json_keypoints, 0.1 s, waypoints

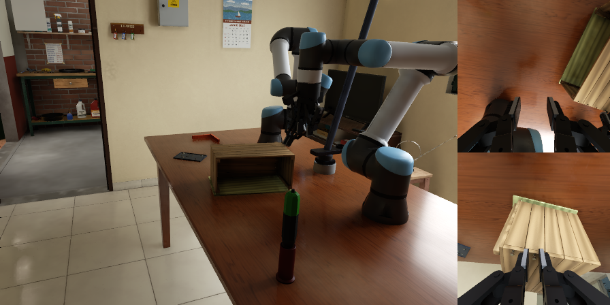R 231 37 183, 46 -6 -89, -1 100 -7, 14. L 330 281 302, -1 0 -100, 15 -99 0, 39. Camera 963 1176 561, -36 -88 -31, -93 37 2
{"right": {"points": [176.2, 44.5, 289.3, 231.5, 20.3, 184.2, 231.1, 54.2, 181.6]}, "left": {"points": [330.6, 281.5, 421.5, 333.9, 252.4, 301.5, 325.4, 310.4, 301.5]}}

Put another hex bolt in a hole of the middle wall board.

{"right": {"points": [175.9, 44.7, 297.1, 231.4, 20.3, 192.2, 231.1, 54.2, 189.6]}, "left": {"points": [330.5, 281.8, 421.2, 333.5, 251.7, 301.5, 325.7, 309.8, 301.0]}}
